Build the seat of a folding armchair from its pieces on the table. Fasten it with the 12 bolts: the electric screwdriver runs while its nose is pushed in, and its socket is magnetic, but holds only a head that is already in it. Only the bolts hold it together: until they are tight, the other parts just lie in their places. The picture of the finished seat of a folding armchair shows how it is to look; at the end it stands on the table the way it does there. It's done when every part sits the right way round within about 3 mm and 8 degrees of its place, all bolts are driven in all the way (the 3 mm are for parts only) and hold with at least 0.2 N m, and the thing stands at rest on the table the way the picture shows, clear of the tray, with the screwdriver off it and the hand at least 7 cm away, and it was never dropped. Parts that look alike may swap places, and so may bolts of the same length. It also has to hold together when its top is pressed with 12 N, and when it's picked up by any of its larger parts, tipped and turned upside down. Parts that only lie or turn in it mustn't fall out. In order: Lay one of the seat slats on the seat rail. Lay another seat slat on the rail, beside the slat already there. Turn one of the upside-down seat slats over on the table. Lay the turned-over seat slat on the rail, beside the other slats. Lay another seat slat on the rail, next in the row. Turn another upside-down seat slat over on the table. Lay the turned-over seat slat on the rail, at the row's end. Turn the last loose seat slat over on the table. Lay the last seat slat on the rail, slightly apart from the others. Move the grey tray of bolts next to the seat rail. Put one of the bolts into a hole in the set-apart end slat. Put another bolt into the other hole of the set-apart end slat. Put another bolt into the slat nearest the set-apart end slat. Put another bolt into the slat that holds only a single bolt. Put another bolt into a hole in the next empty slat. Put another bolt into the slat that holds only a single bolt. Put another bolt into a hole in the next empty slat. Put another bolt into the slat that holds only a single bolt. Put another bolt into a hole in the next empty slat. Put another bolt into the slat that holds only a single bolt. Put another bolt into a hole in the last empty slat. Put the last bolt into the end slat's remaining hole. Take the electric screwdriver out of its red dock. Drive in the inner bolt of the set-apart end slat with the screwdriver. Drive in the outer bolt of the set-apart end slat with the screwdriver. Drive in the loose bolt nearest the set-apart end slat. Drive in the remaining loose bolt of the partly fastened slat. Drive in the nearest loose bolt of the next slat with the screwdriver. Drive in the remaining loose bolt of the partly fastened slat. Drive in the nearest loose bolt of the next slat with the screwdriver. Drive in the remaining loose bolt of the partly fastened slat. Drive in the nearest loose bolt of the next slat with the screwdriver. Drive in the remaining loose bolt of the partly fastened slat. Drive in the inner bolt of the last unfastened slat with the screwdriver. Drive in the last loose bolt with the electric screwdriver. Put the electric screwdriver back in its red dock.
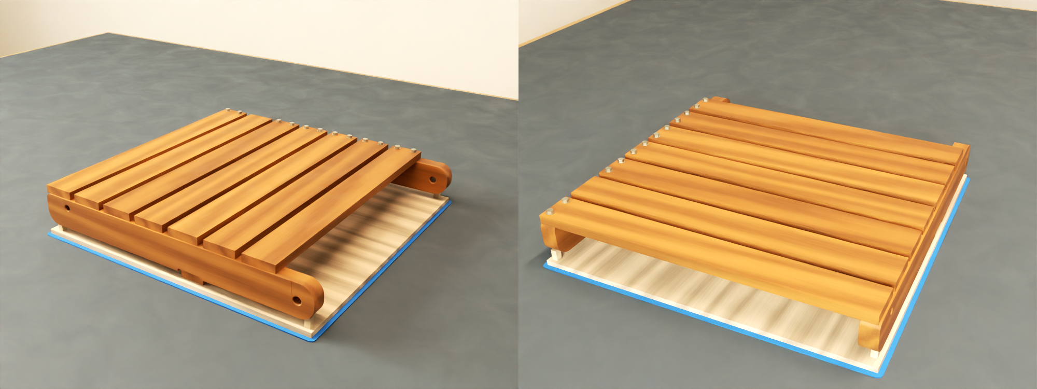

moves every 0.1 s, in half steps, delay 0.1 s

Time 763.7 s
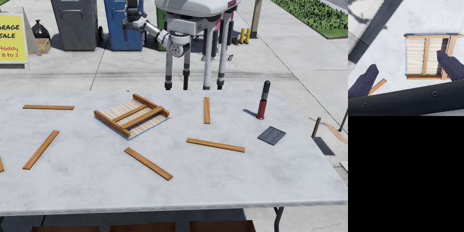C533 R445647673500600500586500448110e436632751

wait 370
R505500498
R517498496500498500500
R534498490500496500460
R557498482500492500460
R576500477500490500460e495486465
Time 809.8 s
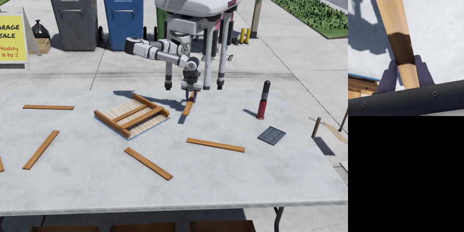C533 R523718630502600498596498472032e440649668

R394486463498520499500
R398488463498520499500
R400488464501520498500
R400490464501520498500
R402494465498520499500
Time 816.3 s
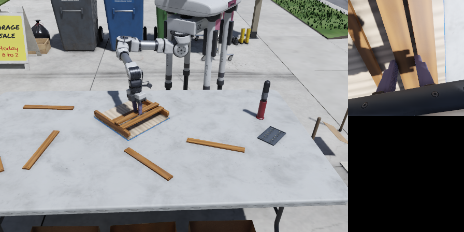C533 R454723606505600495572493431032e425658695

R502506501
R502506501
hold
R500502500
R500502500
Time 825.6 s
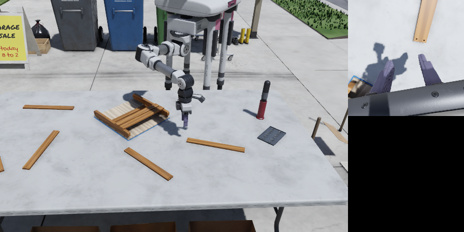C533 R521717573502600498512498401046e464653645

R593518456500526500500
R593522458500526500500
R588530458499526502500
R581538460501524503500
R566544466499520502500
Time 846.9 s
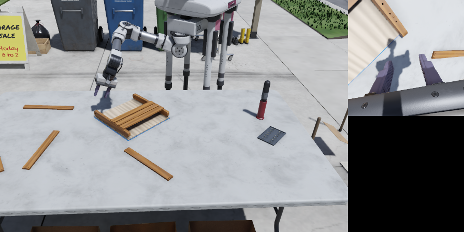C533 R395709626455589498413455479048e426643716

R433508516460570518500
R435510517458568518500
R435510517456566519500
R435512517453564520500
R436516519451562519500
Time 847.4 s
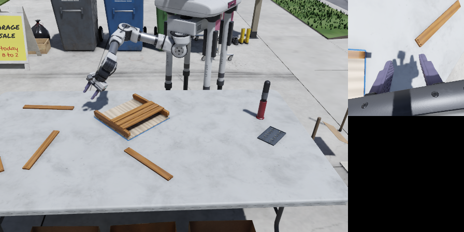C533 R379711630441581499427447544048e424647719

R436522519449562518500e488552513
R437530518447560519500
R438540516447556519500
R438552514447550519500
R446558511455542516500
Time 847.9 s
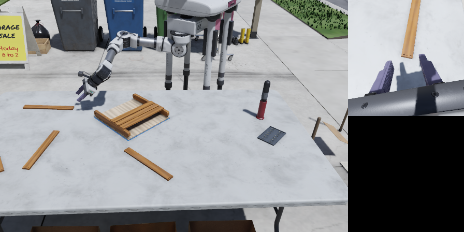C533 R362718635428569500475473593048e422661721

R460560508465530512500
R476548505477518508500
R486530503490508504500
R493514501
hold
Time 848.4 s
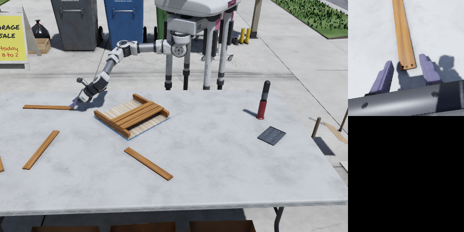C533 R352731637421562501501500600048e422675721

hold
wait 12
R500502500
R497506501
R496510500
R494512500
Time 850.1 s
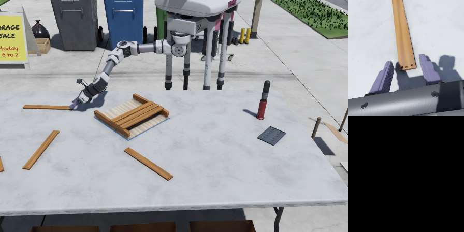C533 R352732637421562501501500600048e422675721

R496512498
R498512499
R500512500
R500508500
R501504498
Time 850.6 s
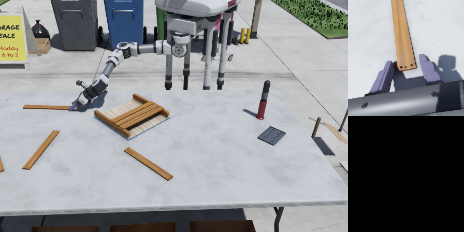C533 R351736637421562501501499600048e422677720

hold
hold
R499500502499500502472
hold
hold
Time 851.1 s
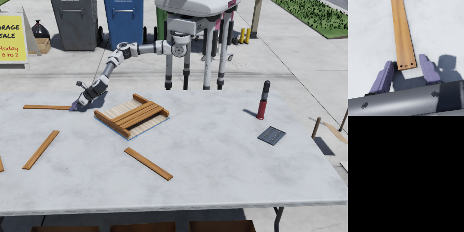C533 R351736637421561501501500600048e422678720

hold
hold
hold
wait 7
R501496498
R501492498
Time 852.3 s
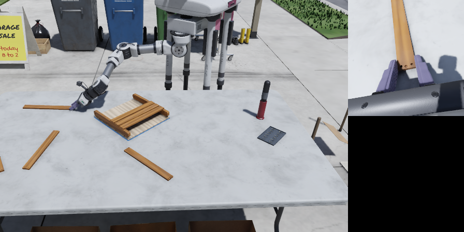C533 R351736637421561501501500600032e422678720

R501480498498502499500
R500468500497502497500
R498454499493502495500
R499444497488502493500
R504432495483504489500
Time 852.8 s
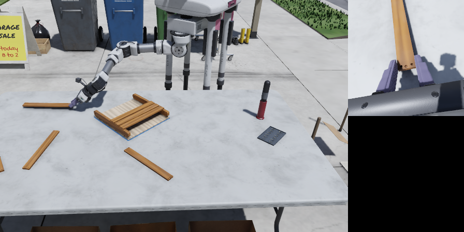C533 R351728636423564499502504600032e421673722

R508420490476506484500
R512412486471508480500e500468515
R510410485467510476500
R512408481464514472500
R516406472461514469500
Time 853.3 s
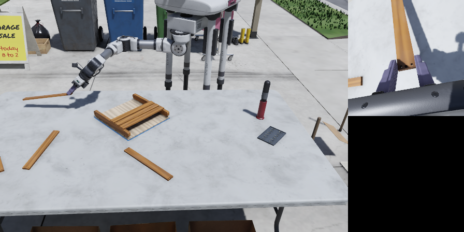C533 R353708633434574489511524596032e421667726

R519402463460516465500
R521408463459518462500
R524412462458518459500
R524412462458520455500
R525416460458522449500
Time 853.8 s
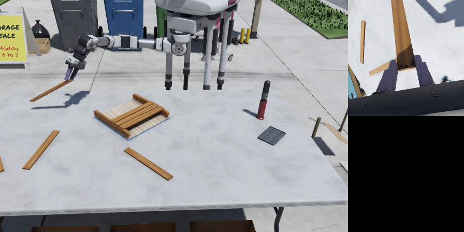C533 R358683625458585467538549578032e421662721

R527422455458522444500
R530434454459522440500
R533446457461524437500
R532464459464522434500
R529484460469520433500
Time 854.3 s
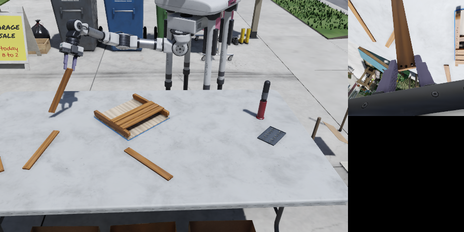C533 R366664613494580440578541547032e422659709

R522506466473516439500
R517520474478512448500
R510528485485508464500
R505530493493506480500
R503524499497502490500
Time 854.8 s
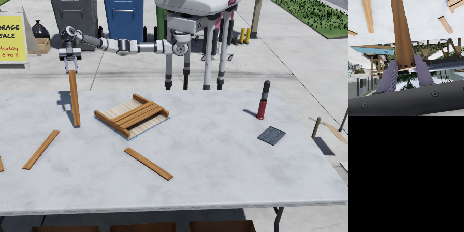C533 R372666605522559422596503529032e423669704

R502516501
hold
R500502500
R500500500
hold
hold
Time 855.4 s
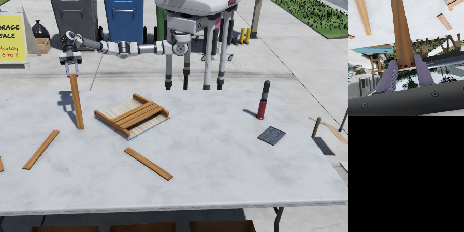C533 R372669605523558422596500529032e423670704

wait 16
R498502504
R495506517
R488510534
R483516553
R479522569503500499500
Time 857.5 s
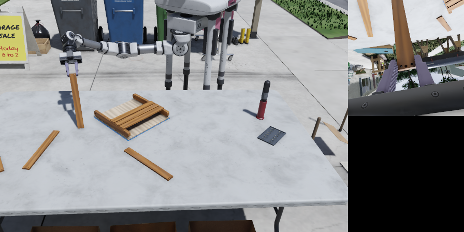C533 R370671612523558422596500528032e422673709

R476526575508500501500
R476526575516500504500
R476532576521500506500
R477536577523500507500
R481538579525500508500
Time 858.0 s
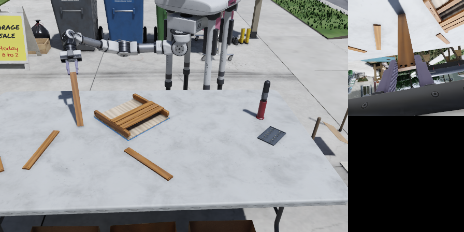C533 R364679632521568430596500528032e422673720

R484540578527500509500
R481544574527500507500
R480548572527500507500
R478554571529500508500
R479560567529500509500
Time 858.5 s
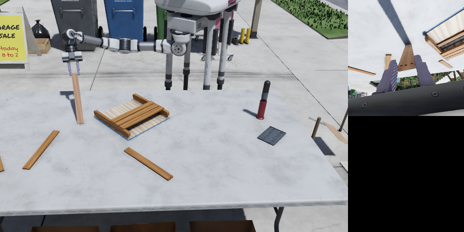C533 R359690650516583446596500528032e422672727

R482566560531500508500
R486572555531500508500
R491574548531500508500
R493578543531500508500
R494582532531498508500
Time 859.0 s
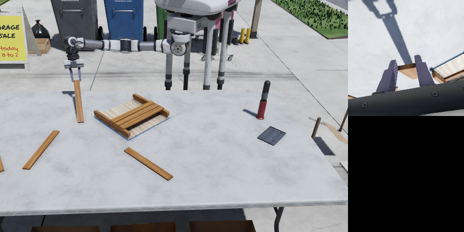C533 R355711666508596474596500528032e423675732

R493584523530498510500e502526490
R494580515529500509500
R496572509525500508500
R497560507519500506500
R498548504514500503500
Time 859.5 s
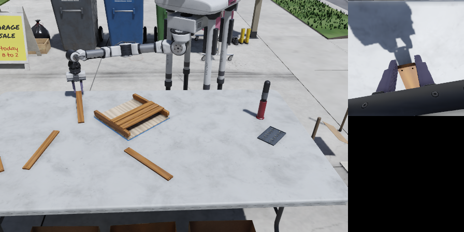C533 R354731671501600497596500528032e423681729

R499536502
R499526502
R499516502
R497508501502500501500
hold
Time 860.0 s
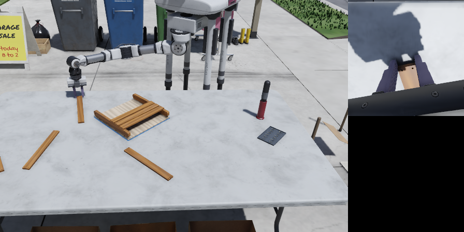C533 R354738671501600500596500528032e423683728

R500500500500500500514
R500500500
hold
hold
hold
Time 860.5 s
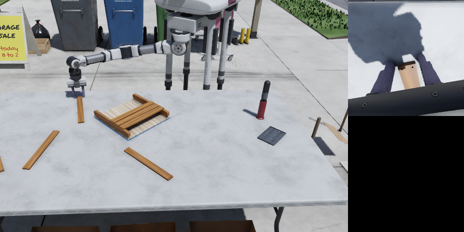C533 R353738671501600500596500528046e423683728

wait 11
R501500498
R502498494
R503496486
R509494467
R515494448
R520496430
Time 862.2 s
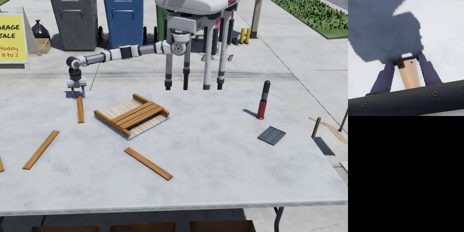C533 R355737666501600500596500528046e423682724

R523498421
R525498417
R525498417
R522498420
R520500428
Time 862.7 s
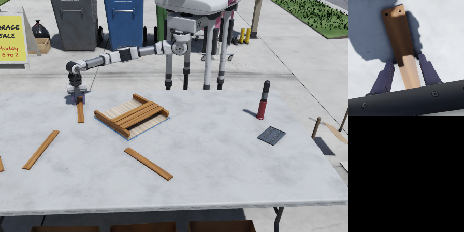C533 R361736645501600500596499528046e423681708

R514500450
R509500471
R505498487
hold
hold
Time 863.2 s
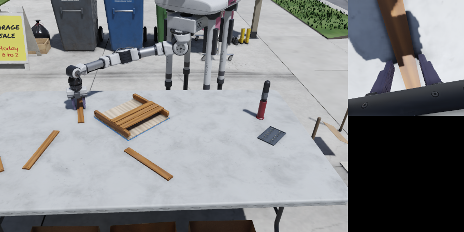C533 R364736635501600500596500528046e424680702

hold
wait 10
R500502500
R501504498
hold
R501504498
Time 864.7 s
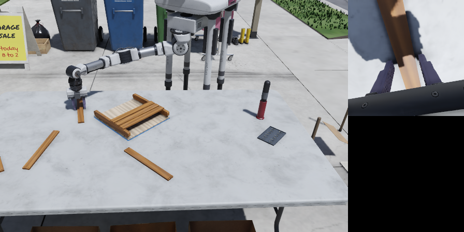C533 R364736635501600500596500528046e424680702

R503502499
hold
R500500500
hold
R500500500502498501474
hold
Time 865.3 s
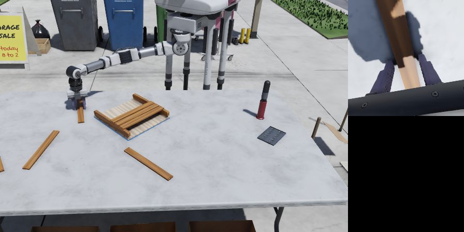C533 R364737635500600500596500529046e424680702

R500500500500500500500
hold
hold
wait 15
R500492500
R503482499500498500500
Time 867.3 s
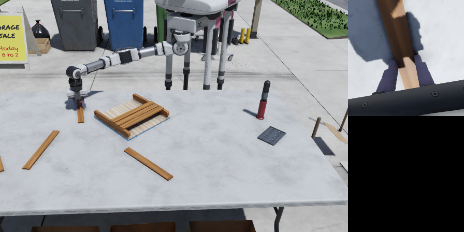C533 R364737635500600500596500529032e424680702

R509460499500494500500
R517438500500488500500
R529424497498478499500
R544422488498468499500
R559426483499456497500
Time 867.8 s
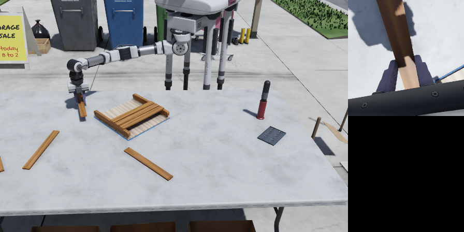C533 R369722634500600500591500541032e423674707

R568432480499446497500
R576438483498438499500e495466522
R583446486498432499500e497452529
R592458486499428497500e498456525
R596474483497426497500e499464519
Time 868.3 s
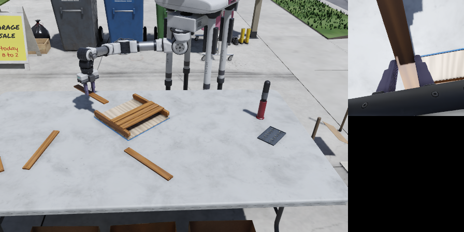C533 R387706630500600499562501579032e422666712

R599488480496424498500e500472515
R598496482496422498500
R598504482496422498500
R595512478496424498500
R593520479496426500500
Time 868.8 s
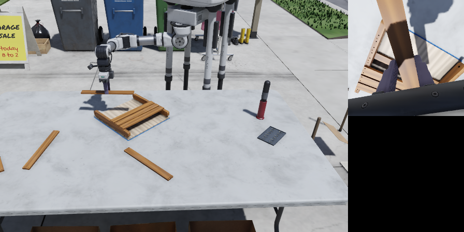C533 R415703625503600497488503599032e422662714

R591532483496428500500
R579546487496436500500e498534488
R565558488496446500500
R549560492498460499500
R534552490498474499500e497530490
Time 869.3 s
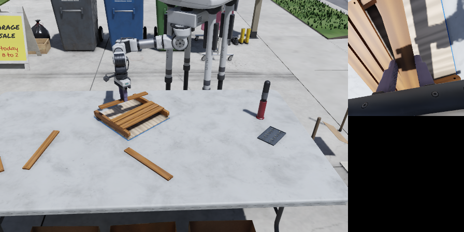C533 R436715620504600495435506576032e422670712

R522542494498486499500
R508526497500494500500
R500510500500498500500
hold
R500500500
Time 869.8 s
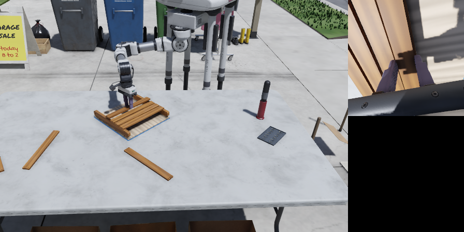C533 R440723619505600495428507569032e423673711

hold
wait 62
R500502500
R499504502
R497506501
R498506499499500502500
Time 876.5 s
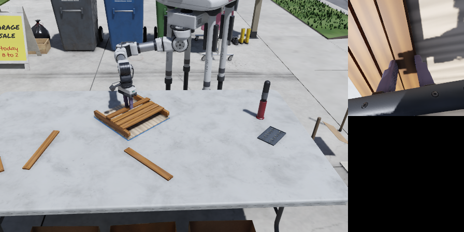C533 R440723619505600495428507569032e423674711

R501506498
R501504498
hold
R498502499
hold
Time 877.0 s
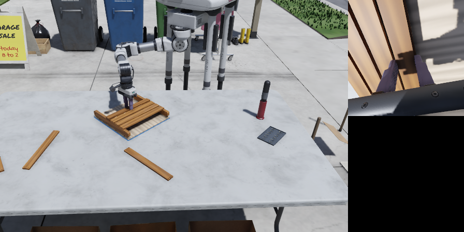C533 R440724619504600495428507569032e423674711

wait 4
R500500500500500500514
R500500500500500500510
hold
hold
hold
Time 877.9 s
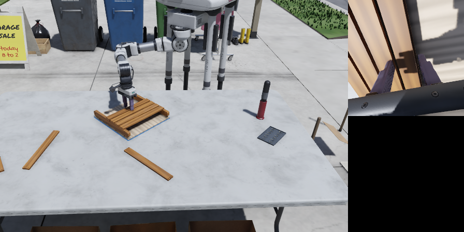C533 R440725619505600495428506569046e423674711

hold
hold
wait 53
R502492501
R501480503
R499470502
